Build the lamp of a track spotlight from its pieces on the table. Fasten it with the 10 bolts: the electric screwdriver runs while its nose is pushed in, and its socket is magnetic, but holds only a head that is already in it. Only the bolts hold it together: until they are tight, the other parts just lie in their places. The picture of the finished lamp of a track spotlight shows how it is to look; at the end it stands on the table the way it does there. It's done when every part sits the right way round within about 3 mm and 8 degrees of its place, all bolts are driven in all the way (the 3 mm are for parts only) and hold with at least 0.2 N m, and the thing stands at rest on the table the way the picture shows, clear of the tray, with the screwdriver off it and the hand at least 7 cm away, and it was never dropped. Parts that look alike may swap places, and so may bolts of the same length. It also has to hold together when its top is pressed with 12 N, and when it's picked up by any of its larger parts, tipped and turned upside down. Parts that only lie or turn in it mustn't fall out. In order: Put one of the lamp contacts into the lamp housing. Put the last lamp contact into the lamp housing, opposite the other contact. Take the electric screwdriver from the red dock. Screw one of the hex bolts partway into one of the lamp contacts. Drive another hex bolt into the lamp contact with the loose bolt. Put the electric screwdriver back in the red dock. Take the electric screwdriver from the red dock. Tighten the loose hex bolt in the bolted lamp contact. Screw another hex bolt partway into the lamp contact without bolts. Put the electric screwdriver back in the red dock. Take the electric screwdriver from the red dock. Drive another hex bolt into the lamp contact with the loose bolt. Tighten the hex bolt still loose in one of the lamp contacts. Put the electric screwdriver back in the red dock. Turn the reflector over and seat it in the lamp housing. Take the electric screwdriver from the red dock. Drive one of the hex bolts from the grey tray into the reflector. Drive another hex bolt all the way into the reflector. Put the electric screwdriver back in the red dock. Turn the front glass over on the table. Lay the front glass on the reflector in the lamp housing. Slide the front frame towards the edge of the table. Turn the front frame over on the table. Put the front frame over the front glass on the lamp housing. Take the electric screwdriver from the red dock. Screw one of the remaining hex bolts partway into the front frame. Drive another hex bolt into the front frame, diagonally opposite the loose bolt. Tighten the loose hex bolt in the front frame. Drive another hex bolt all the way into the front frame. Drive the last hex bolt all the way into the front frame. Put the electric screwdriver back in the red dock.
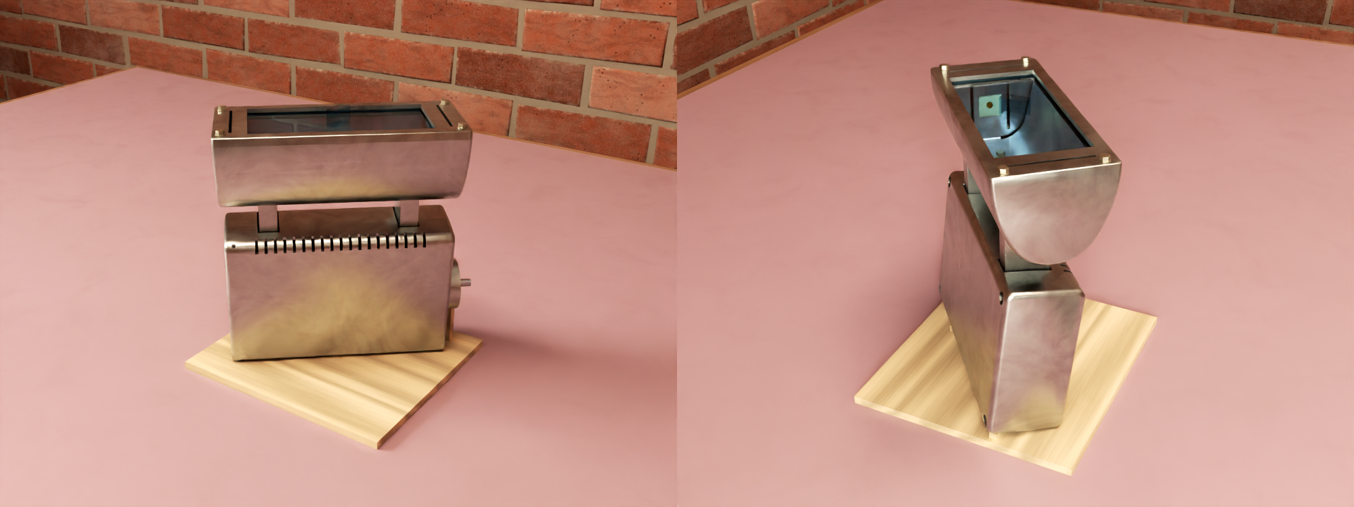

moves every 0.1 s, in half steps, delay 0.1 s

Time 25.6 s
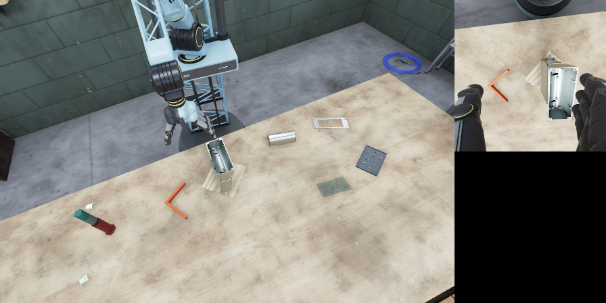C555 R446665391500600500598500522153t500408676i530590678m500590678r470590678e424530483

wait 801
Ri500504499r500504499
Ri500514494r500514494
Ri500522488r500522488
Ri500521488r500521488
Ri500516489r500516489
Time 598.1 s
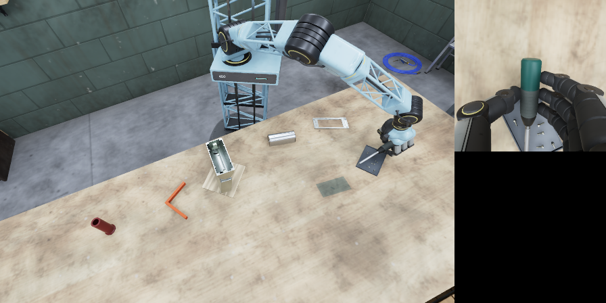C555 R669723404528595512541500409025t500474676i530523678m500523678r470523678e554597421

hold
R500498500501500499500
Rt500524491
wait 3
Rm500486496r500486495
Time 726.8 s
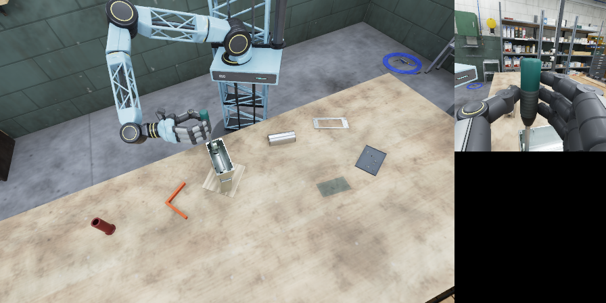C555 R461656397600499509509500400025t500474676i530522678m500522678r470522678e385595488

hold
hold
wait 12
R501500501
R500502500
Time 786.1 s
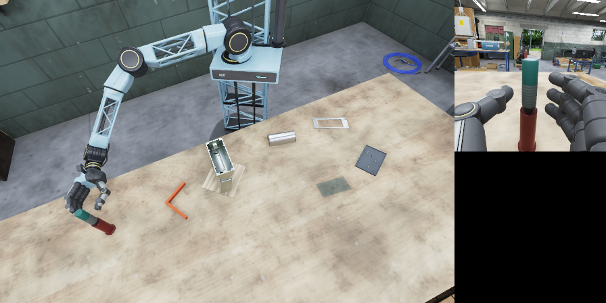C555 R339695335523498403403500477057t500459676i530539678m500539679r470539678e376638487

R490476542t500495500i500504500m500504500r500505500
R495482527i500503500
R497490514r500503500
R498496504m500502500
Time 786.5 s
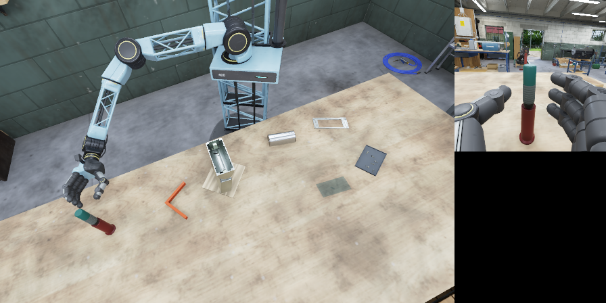C555 R337691342524498403403500476064t500455676i530543678m500542678r470543678e375634493

R500500500
hold
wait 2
Rt500497501i500506501m500503500r500506501
Rt500485504i500524502m500516503r500524502
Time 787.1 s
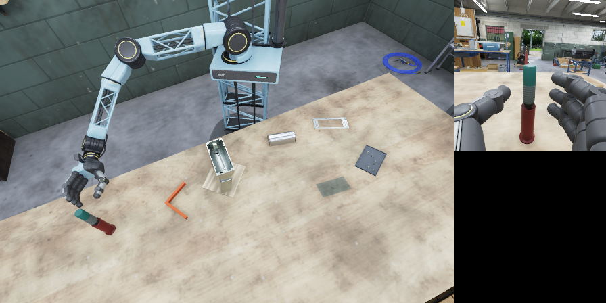C555 R337691342524498403403500476066t500454676i530544679m500544678r470544678e375634493

Rt500472505i500550497m500528503r500549497
Rt500461501i500565484m500539500r500560488
Rt500468498i500551482m500530498r500555479
Rt500480496i500531484m500521496r500535482
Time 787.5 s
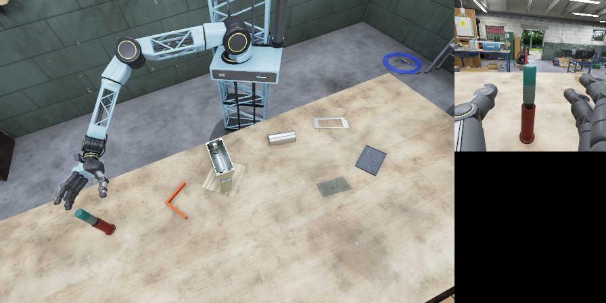C555 R337691342524498403403500476140t500419680i530607669m500582681r470605670e375634493

Rt500488496i500516489r500518488
Rt500492497i500509493r500508494
Rt500495498
Rr500502498
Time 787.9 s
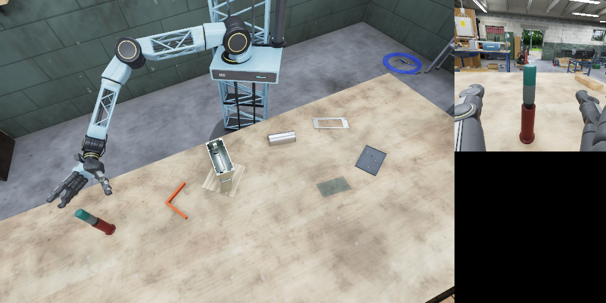C555 R337691342524498403403500476153t500407676i530624658m500591678r470624658e375634493

hold
Ri500501499
Rr500502498
Rr500503497
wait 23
R504496499
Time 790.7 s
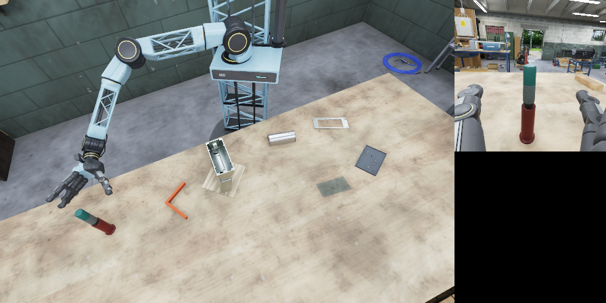C555 R337691342524498403403500476153t500407676i530625657m500591678r470622659e375634493

R510490499503500503500
R520482498504500507500
R531474495505500512500
R543462490508498514500
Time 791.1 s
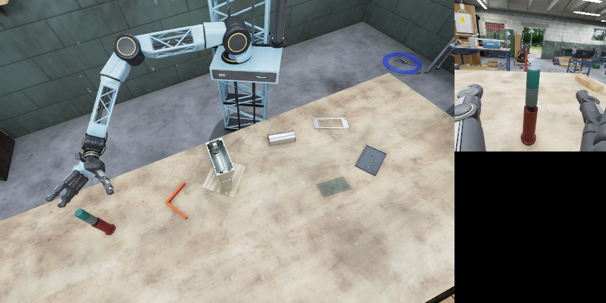C555 R341688342524501403403496476153t500407676i530625657m500591678r470622659e375628495

R554450488511496517500
R566440488512496522500
R574436488512496524500
R578434487515496527500
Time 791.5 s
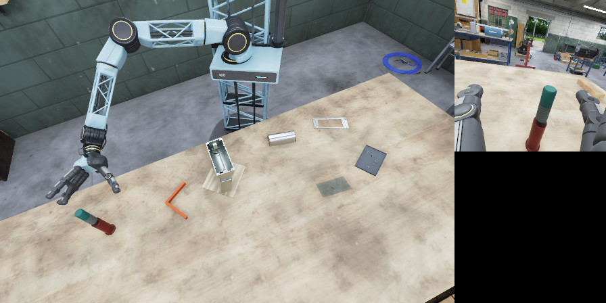C555 R355676339524513404405484474153t500407676i530625657m500591678r470622659e377610498

R583432486515494527500
R585434489517494528500
R584440490517492528500
R585442492517490528500
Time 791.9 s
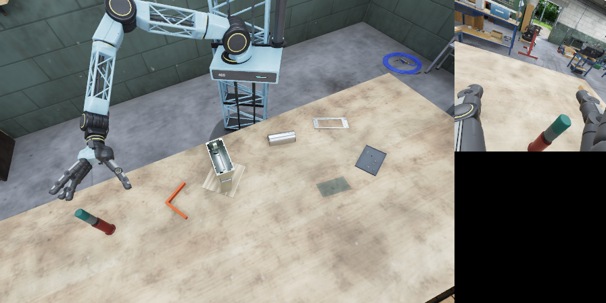C555 R373663337524529407411468467153t500407676i530625657m500591678r470622659e386587497

R585446492517490528500e576382470
R588448495519488529500e580388472
R591448498520486530500e577402480
R592448499519486529500e578410482
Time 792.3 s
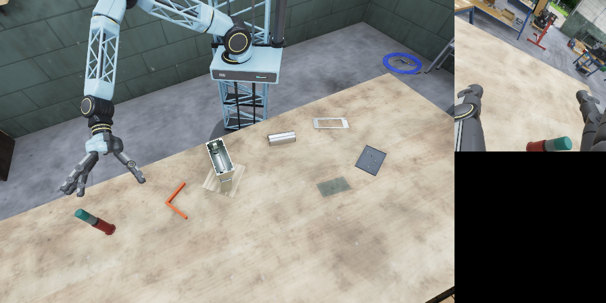C555 R392652336523545414423455455153t500407676i530625657m500591678r470622659e401565493

R595450499520484528500e589410478
R596456501522484529500e597414472
R590462503520484528500
R588464506520482525500
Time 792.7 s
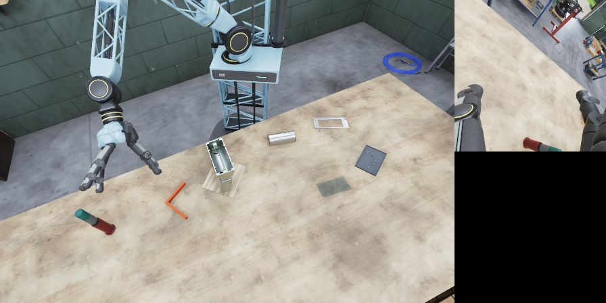C555 R412643336521561424439447441153t500407676i530625657m500591678r470622659e421547488

R589464507523480525500
R592466510523478525500
R594466513523476525500
R597470516525474526500
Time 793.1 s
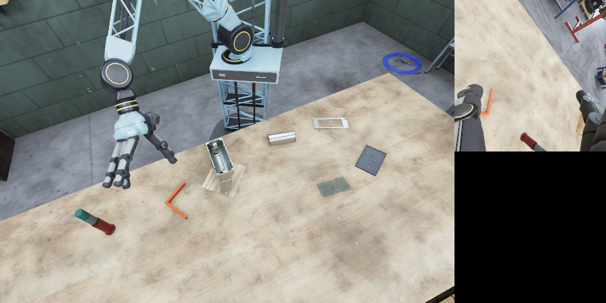C555 R432636339519576438460448424153t500407676i530625657m500591678r470622659e445533482

R598474518526472525500
R600478519527470524500
R598482523527470524500
R600488528528468521500
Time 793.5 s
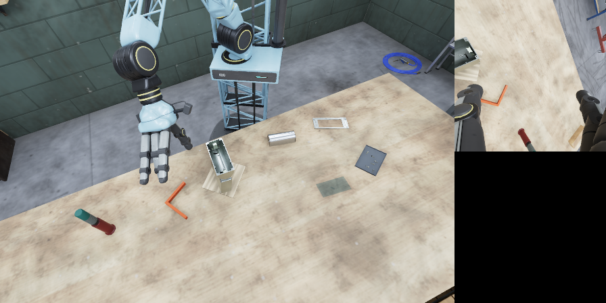C555 R453631344515589457487459410153t500407676i530625657m500591678r470622659e462528479

R599492530528466518500
R596500533529466517500
R596506536531464515500
R598510537531464512500
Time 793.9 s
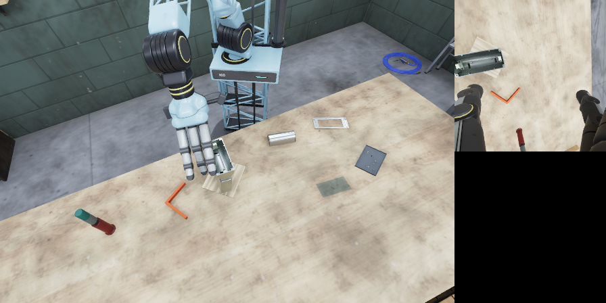C555 R474630352511597479515478404153t500407676i530625657m500591678r470622659e471527476

R593516541531462510500e510514464
R590522544532462508500
R585524547532462505500
R586530548532462503500
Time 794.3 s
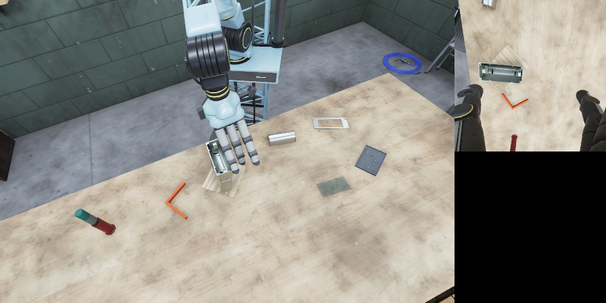C555 R493634362506600503542501409153t500407676i530625657m500591678r470622659e474530468

R582536552533462500500
R580542554533464497500
R576546555531464495500
R573552555530464494500
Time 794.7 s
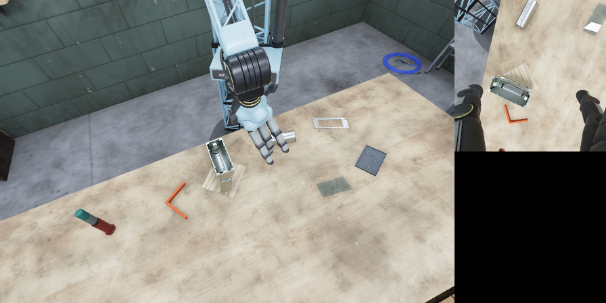C555 R509642374502596527565519427153t500407676i530625657m500591678r470622659e476534459

R569554556531466493500
R566556556530468491500
R562560557530470488500
R557564559529470487500
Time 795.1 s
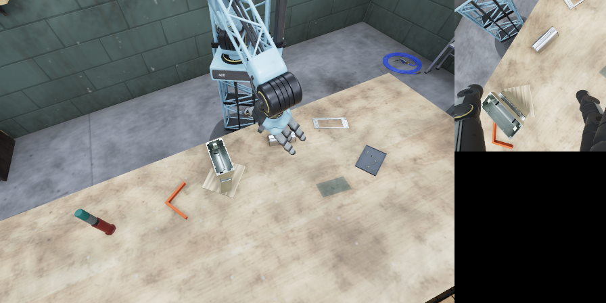C555 R524654387498588547582528451153t500407676i530625657m500591678r470622659e478542446

R552568558527472485500e495552439
R549568558527474485500
R545572557526476484500
R545574557525476482500
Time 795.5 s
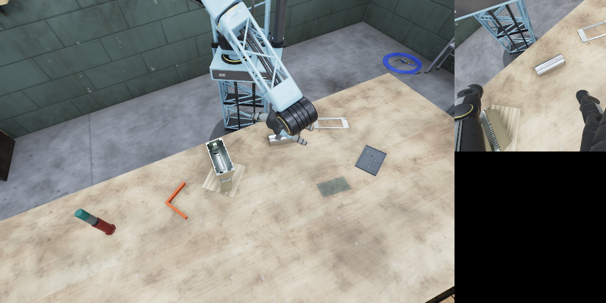C555 R534669400495577563593526475153t500407676i530625657m500591678r470622659e478554433

R542578557523478484500
R536580556522480482500
R532584555522482482500
R528584553519484482500
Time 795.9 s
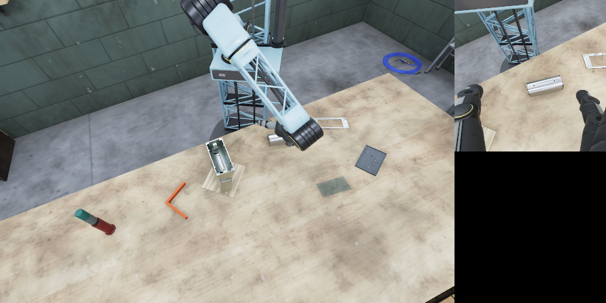C555 R543687412493566575598517494153t500407676i530625657m500591678r470622659e479569420

R525586550519484482500
R522584547516486482500
R518580540513490485500
R516572537510492488500e501572466
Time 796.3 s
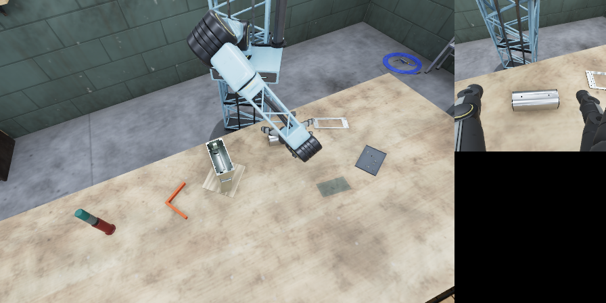C555 R548705422492556582600504506153t500407676i530625657m500591678r470622659e481587410

R512564530506492492500
R506556524504494496500
R504542519503498497500
R500530511
